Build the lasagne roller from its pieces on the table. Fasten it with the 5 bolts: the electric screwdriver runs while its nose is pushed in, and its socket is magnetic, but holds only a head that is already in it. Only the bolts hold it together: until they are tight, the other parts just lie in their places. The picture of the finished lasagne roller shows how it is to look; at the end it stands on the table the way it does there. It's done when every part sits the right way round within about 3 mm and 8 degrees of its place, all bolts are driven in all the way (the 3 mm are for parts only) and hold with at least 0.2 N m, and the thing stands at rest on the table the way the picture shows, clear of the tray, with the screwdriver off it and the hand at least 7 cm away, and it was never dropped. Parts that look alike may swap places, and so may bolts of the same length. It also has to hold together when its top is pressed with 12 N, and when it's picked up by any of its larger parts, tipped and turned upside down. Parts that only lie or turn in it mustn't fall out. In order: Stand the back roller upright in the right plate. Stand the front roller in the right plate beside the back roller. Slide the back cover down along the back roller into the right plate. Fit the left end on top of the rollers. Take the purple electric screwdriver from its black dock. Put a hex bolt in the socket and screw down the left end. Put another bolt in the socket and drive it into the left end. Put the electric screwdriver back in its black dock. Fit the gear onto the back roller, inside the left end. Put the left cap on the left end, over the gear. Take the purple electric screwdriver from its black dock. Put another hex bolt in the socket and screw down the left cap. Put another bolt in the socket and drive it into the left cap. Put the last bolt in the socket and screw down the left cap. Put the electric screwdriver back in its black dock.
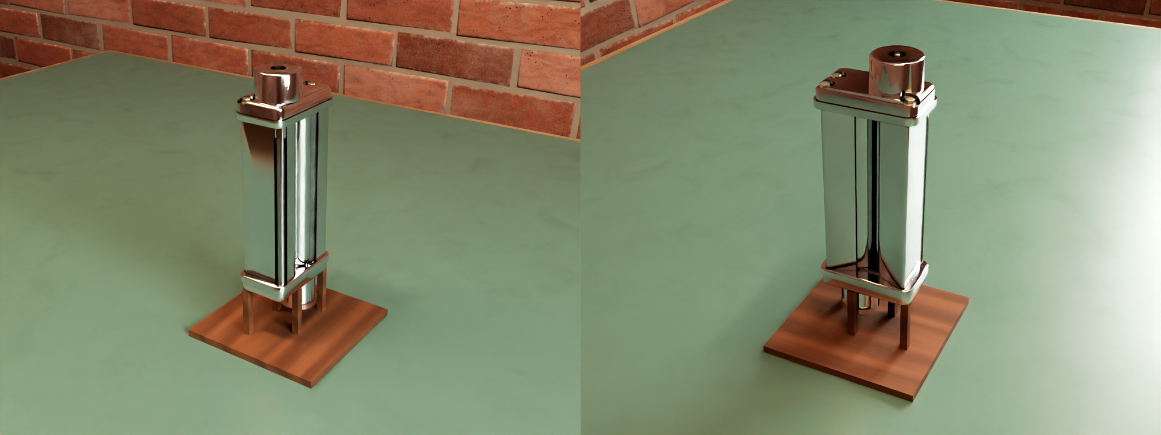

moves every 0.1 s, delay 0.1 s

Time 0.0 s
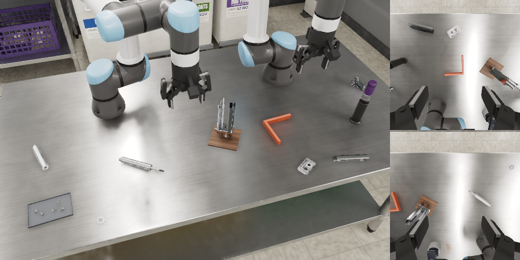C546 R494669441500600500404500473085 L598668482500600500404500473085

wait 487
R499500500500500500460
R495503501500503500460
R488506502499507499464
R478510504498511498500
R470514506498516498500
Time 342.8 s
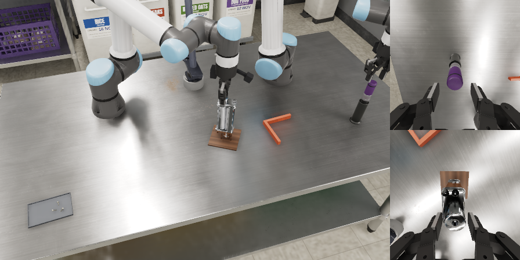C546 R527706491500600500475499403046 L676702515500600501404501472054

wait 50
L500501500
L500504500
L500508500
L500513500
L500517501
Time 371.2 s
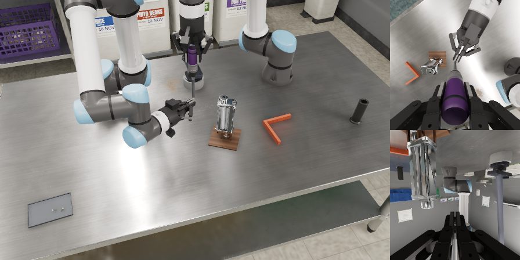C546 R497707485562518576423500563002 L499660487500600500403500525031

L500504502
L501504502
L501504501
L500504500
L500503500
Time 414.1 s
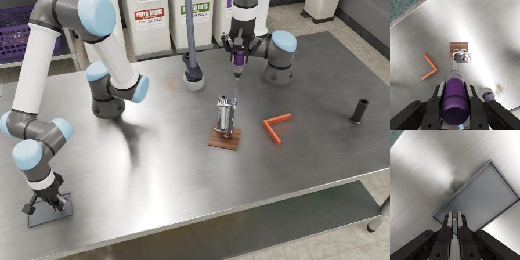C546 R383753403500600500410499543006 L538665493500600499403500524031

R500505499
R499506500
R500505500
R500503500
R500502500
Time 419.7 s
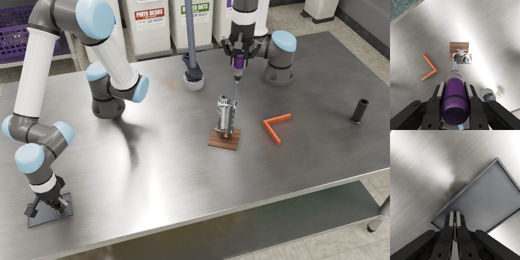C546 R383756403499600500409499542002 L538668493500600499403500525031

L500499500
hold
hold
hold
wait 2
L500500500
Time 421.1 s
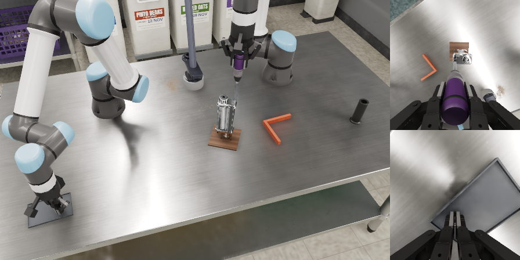C546 R383756403499600500409499542002 L538669493500600499403500524031

L500505500
hold
hold
L500504500
hold
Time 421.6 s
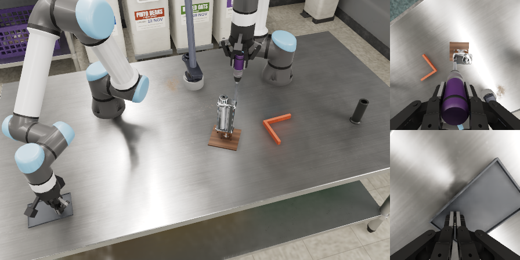C546 R383756403499600500409499542002 L538669493500600499403500524031

L500505500
hold
hold
hold
hold
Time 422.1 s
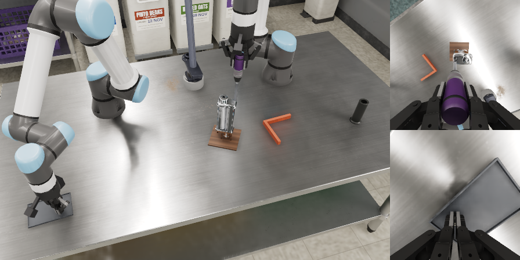C546 R383756403499600500409499542002 L538670493500600499403500524031

hold
hold
L500505500
hold
hold
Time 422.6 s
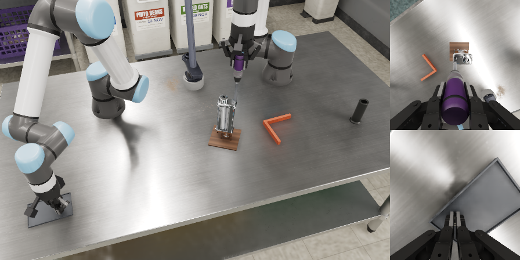C546 R383756403499600500409499542002 L538670493500600499403500524031

hold
hold
hold
L500505500
hold
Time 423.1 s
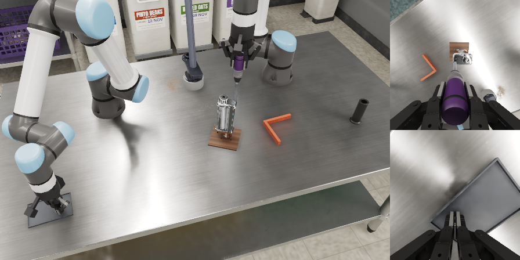C546 R383756403499600500409499542002 L538670493500600499403500524031

hold
hold
hold
hold
L500505500
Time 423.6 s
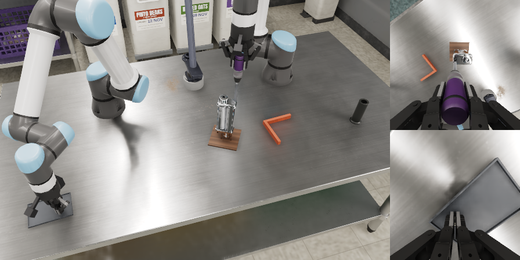C546 R383756403499600500409499542002 L538670493500600499403500524031

hold
hold
hold
hold
hold
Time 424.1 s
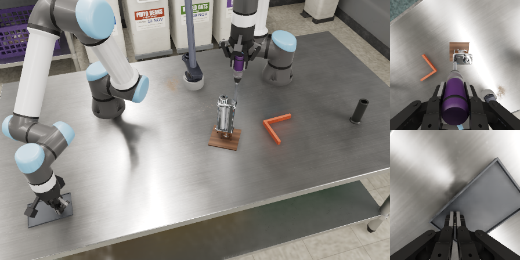C546 R383756403499600500409499542002 L538670493500600499403500524031

L500505500
hold
hold
hold
hold
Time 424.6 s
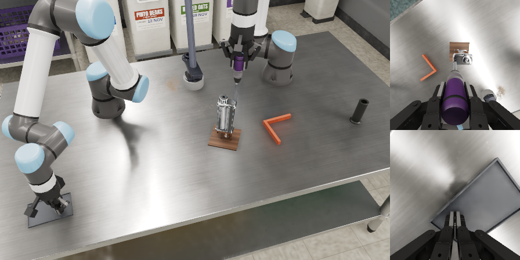C546 R383756403499600500409499542002 L538671493500600499403500524031

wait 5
R500498500 L500504500
R500496500 L500503500
R501491501 L500501500
R504487503501500499500 L500497500
R510483507503501498500 L500491500
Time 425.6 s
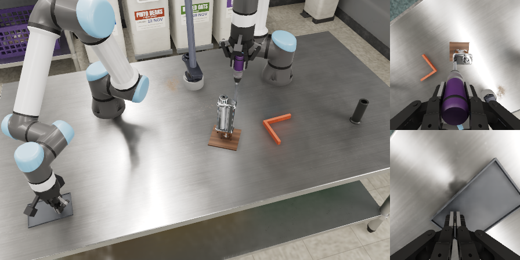C546 R383754403500600500409499542002 L538670493500600499403500524031

R517482512505501496500 L500484500
R525482519507501494500 L499475500
R533484525510502493500 L495473499
R539485528512503492500 L487476497
R540485529512503491500 L477481496
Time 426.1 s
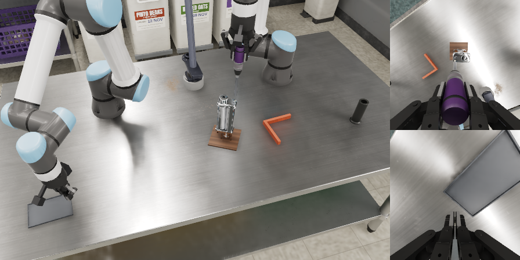C546 R394745411508599510411502545002 L538661493500600499403500524031

R541485530512502490500 L468489495
R541485529513502490500 L459495494
R543485530514502490500 L453499493
R543484530513502491500 L452500492
R542485531513503491500 L456501492
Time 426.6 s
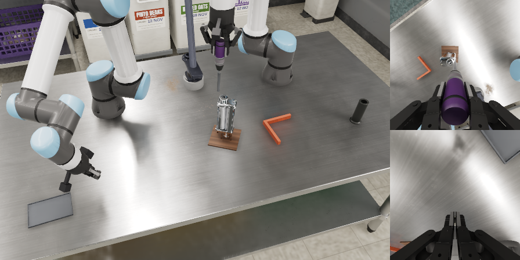C546 R416737427524592531413506550002 L519655490501600499403501524031

R542485531513503491500 L460503494
R542485531513502490500 L469505496
R542485531513502491500 L480507497
R542485530514502491500 L489506498
R542485530514502491500 L496505499
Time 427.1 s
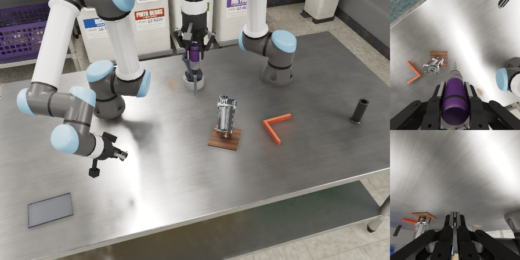C546 R439729444539579548417507555002 L500657487500600499403501524031

R542485531513502491500 L500503500500500500500
R542485531513502491500
R541485530513502491500 L500499500
R541485530514502492500
R541484529514502492500
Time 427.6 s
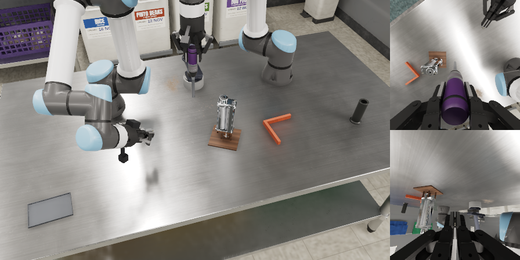C546 R462720461551558563419506559002 L499659487500600499403500524031

R541484529514502491500
R541484529513502491500
R541484528513501492500
R539485526513501493500
R534487523512502493500
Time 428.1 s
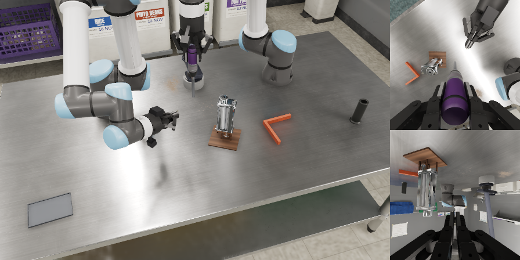C546 R484712477558534574421502562002 L499659487500600500403500524031

R527490518509501494500
R519494512506501496500
R510497507504501497500
R504499503
hold
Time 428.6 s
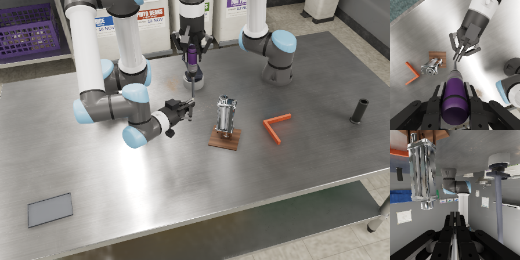C546 R497707485562518576422500563002 L499659487500600500403500524031

hold
hold
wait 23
L500501501
L501503502
L501504502
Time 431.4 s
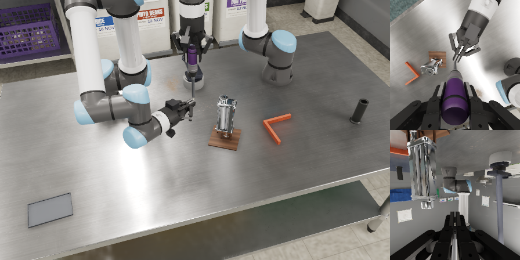C546 R497707485562518576422500563002 L499660487500600500403500524031

R500499500 L501503502
L500504502
L500504501
L500504500
L500499500
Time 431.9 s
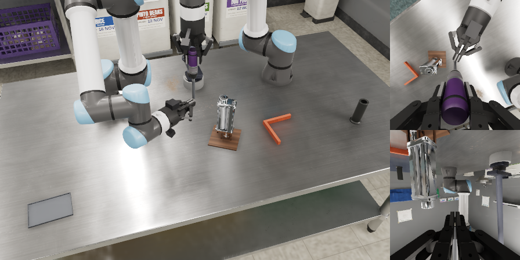C546 R497707485562518576422500563002 L499662488500600500403500525031

hold
hold
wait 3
L500499500500499500500
L500500500500488500500
L500501500500475500500
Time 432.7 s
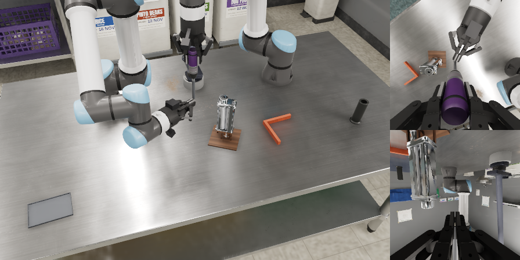C546 R497707485562518576422500563002 L499662488500600500403500524031

L500501500500469500500
R500499500 L500501500500469500500
L501501500500468500500
L501501500500468500500
L500500500500468500500
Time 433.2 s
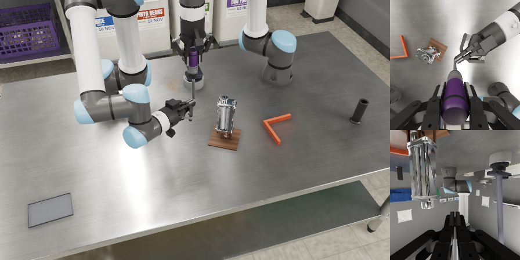C546 R497707485562518576422500563002 L499662488500600500405500470031

L500499500500468500500
L500500500500468500500
L500500500500468500500
L500500500500468500500
L500500500500470500500
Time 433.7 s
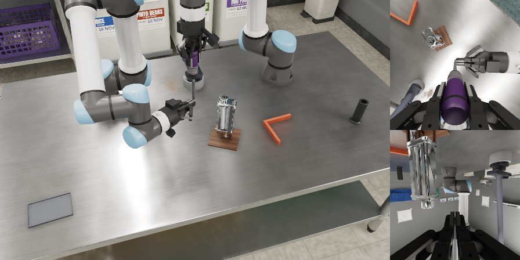C546 R497707485562518576422500563002 L499662488500600500439500420031

L500500500500481500500
L500500500500493500500
hold
hold
R500500500500500500514
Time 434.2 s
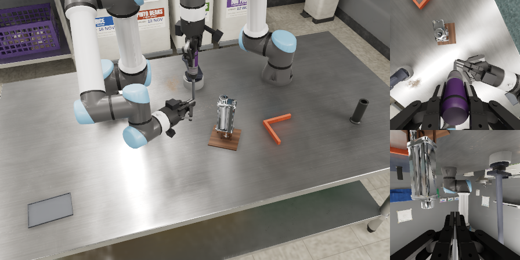C546 R497707485562518576422500563002 L499662488500600500465500406031

R500500500500500500506
hold
hold
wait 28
R499500499 L500498500
R497499497 L500496500
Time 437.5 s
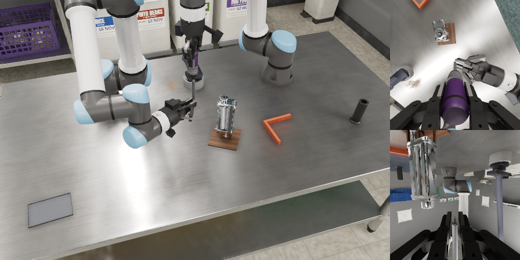C546 R497707485562518576422500563012 L499663488500600500465500406031

R495498494 L500492500
R492497489 L501488500500501500500
R488496486499500501500 L504486500500505500500
R485494484496500503500 L510488500500511500500
R482491485493500506500 L515490501500516500500
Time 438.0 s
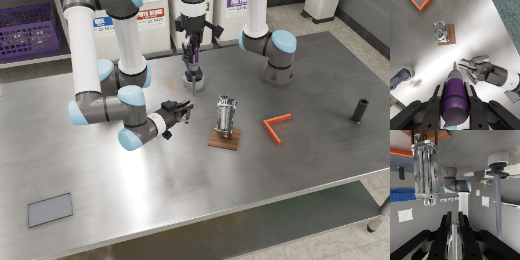C546 R494705481562519576423500563012 L500658488500600500462500408031

R481487488488500510500 L521495501500523500500
R481485491483500514500 L526499501500528499500
R480482494479499517500 L528501501500530499500
R479481496477499519500 L528501501500530500500
R480480496476500520500 L528502501500531500500
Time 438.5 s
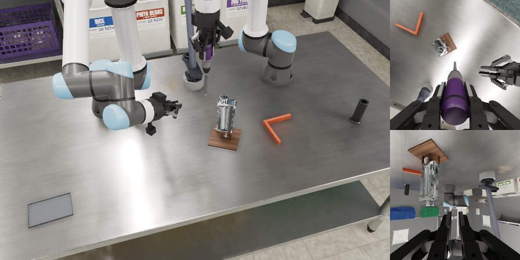C546 R483698475555549568422500563012 L512656488500600500426500433031

R480480496475500520500 L528502500500531499500
R479480496476500520500 L527501500500531499500
R479480495476500519500 L527501501500531499500
R479479494475499520500 L527503501500530500500
R480479494476500520500 L525504501500527500500
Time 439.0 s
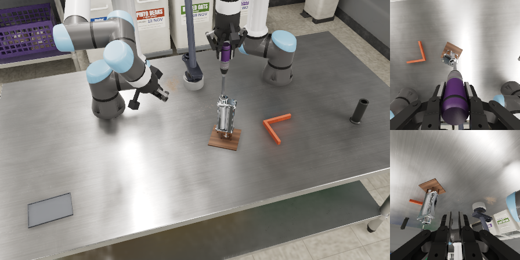C546 R471688472530588537423500563012 L527658488500600500401500486031

R482481495479500517500 L521507500500523499500
R485485496483500514500 L515509500499517499500
R489490498487500511500 L509511501500510500500
R494494499492499507500 L504510500500504500500
R497497499 L501508500
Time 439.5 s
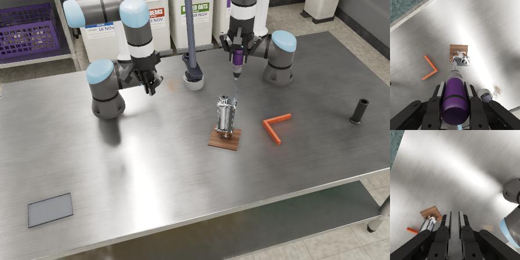C546 R462679470503600504423500564012 L537662489500600500403500524031

R499499499499500501500 L500505500
R500500500
hold
hold
hold
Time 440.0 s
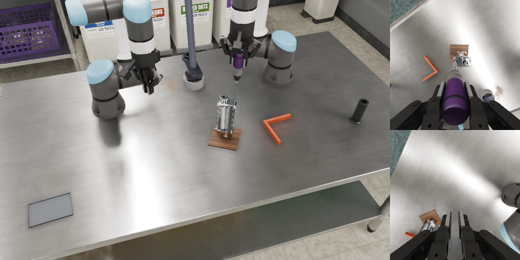C546 R462678470500600501423499563012 L537665489500600500403500524031

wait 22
L500501500
L499503500
L499504500
L500505500
L500505500
L500505500
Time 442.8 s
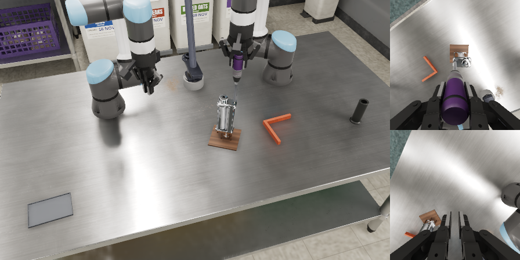C546 R462678470500600501423500563012 L537667489501600500403501524031

L500504500
L500504500
L500499500
hold
hold
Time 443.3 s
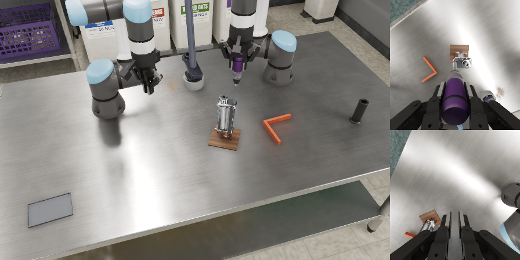C546 R462678470500600501423500563012 L537668489501600500403501524031

hold
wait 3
L500501500
L500504500
L500506500
hold
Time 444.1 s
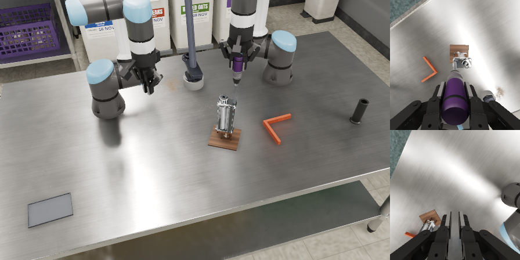C546 R462678470500600501423500563012 L537669489501600500403501524031

hold
L500504500
L500505500
hold
hold
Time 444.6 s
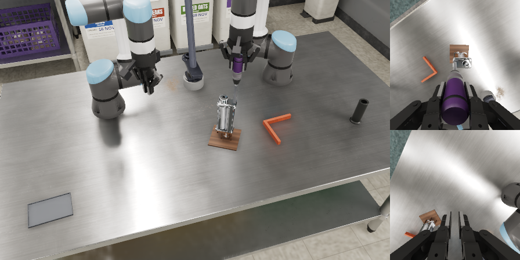C546 R462678470500600501423500563012 L537669488501600500403501524031

L500505500
hold
hold
L500505500
hold
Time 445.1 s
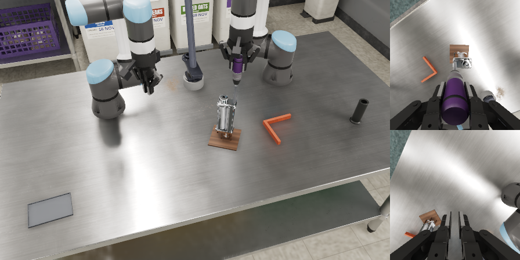C546 R462678470500600501423500563012 L537669488501600500403501524031

L500505500
hold
L500505500
hold
L500505500
